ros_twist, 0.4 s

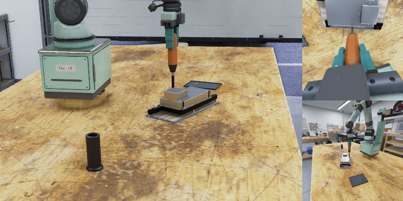R 374 -9 244, 0 0 -100, -25 -97 0, 32. Camera 637 -1728 570, -19 94 -30, 98 19 -2

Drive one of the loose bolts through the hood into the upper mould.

twist: {linear: {x: 0.003, y: 0.001, z: -0.021}, angular: {x: 0.00, y: 0.00, z: 0.00}}
gripper: {position: 0.000}
